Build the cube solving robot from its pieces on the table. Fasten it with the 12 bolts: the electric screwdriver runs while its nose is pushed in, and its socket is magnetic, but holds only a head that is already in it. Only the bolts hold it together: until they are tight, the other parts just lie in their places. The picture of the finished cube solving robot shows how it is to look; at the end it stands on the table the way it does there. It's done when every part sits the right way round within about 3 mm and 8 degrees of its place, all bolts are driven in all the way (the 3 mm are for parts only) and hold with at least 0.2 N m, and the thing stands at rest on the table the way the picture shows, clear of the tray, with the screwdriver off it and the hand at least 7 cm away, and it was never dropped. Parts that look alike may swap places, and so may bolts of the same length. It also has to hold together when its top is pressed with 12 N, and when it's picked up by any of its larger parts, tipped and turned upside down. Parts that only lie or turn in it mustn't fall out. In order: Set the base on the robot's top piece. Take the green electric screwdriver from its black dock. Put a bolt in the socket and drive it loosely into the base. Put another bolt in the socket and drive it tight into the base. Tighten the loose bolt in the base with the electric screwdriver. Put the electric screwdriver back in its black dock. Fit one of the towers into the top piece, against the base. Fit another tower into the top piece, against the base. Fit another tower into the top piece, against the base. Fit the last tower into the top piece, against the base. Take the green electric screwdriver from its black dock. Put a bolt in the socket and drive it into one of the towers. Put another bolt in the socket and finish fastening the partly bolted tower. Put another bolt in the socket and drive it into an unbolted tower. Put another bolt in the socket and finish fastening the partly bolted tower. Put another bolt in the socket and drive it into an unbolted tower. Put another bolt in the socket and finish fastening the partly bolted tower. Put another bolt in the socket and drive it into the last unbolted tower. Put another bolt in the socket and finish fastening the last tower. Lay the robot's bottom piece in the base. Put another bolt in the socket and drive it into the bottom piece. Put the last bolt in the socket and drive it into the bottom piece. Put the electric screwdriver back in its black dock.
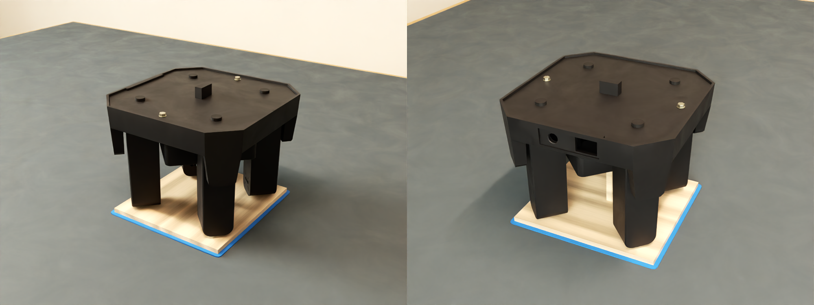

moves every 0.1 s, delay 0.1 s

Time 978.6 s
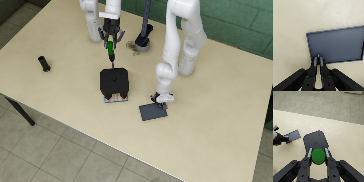C559 R471725455488585448403501525030e434630554 L538801415501600501400501492006e547646436

hold
hold
hold
hold
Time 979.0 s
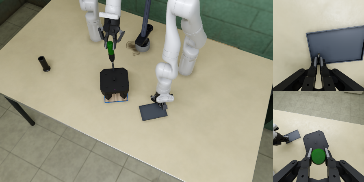C559 R471725455488585448403501525030e434630554 L538801415501600501400501492006e547646436

R499506500
hold
R499507500
hold
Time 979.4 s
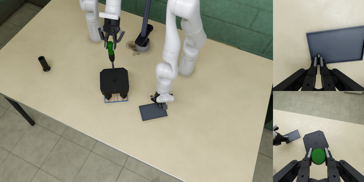C559 R471725455488585448403501525030e434630554 L538801415501600501400501492006e547646436

R498506501
hold
hold
R499506500
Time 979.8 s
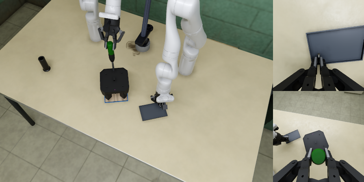C559 R471725455488585448403502525030e434630554 L538801415501600501400501492006e547646436

hold
hold
R498507501
hold
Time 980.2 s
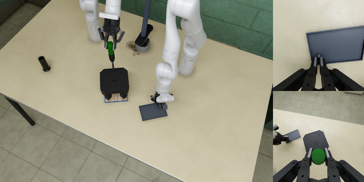C559 R471725455488585448403502525030e434630554 L538801415501600501400501492006e547646436

hold
R499506501
hold
hold
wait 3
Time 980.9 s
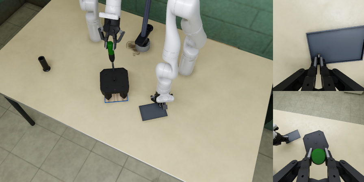C559 R471725455488585448403501525030e434630554 L538801415501600501400501492006e547646436

R498507500
hold
hold
hold
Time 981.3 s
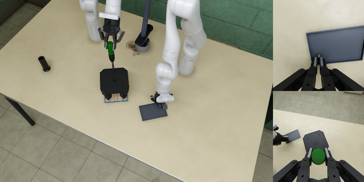C559 R471725455488585448403502525030e434630554 L538801415501600501400501492006e547646436

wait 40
R499505501 L499501499500498500500
R499503501 L499503498500496500500
R499501501 L499504499500496500500
R499500500 L500504500
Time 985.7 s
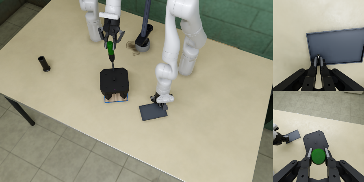C559 R471725455488585448403502525030e434630554 L538802414501600501401501487006e546647435

R499497501
R499493501 L500501500
R499492501
L500500500500500500494
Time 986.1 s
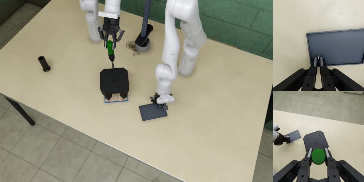C559 R470722455488585448403501525030e434630556 L538802414501600501401501487006e546647435

hold
hold
hold
hold
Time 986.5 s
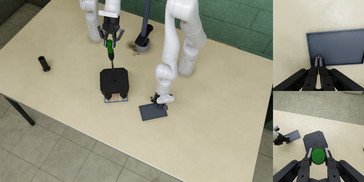C559 R470723455488585448403501525030e434630555 L538802414501600501401501487002e546647435

hold
hold
hold
hold
hold
hold
hold
hold
hold
hold
hold
R500499500
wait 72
R501497499 L500499500
R502492498 L500497500
R505486493500501499500 L498493499
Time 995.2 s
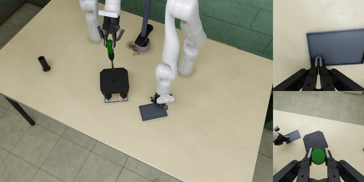C559 R471721455488585448403501525030e434630555 L538802414501600501401501487002e546647435

R510480485500503499500 L496489496500501500500
R516476475500505500500e503501461 L493486493500503501500
R522476465500508501500 L491487491502506503500
R527482457500509500500 L490490490503509506500
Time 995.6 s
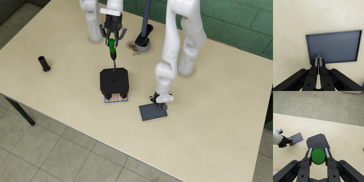C559 R476713447485585449405502530030e435631541 L536797413500600501400500490002e549644438

R530490452500510500500 L490493491503513508500
R531498452499510500500 L489495491503515510500
R531505453499509501500 L490496492503516511500
R530510457498508501500 L491497492503516511500
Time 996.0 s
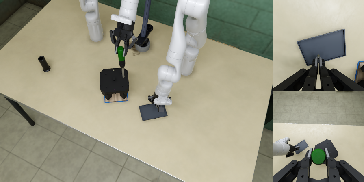C559 R488710427478585453410502544030e447639511 L531794408489599506401488510002e561644431

R525515464499506500500 L491497493502516512500
R518516472499503500500 L489497492501516513500
R510513482499502500500 L489496492501517513500
R505509491 L489496492501518514500
